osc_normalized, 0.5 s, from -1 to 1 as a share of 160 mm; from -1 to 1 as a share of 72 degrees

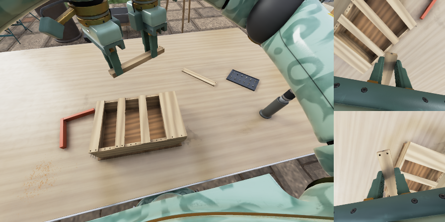R 589 -43 228, 0 -1 -100, -86 -50 0, 23. L 522 70 230, 0 1 -100, 86 51 1, 23. Base. Head -12 57. Camera 200 -14 457, 53 -11 -84, -21 -98 0

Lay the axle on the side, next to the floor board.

[-0.002, -0.002, -0.001, 0.000, 0.000, 0.000, 0.75, 0.000, 0.000, -0.001, 0.000, -0.001, -0.003, 0.16, 0.000, 0.000, 0.000, 0.000, 0.000]
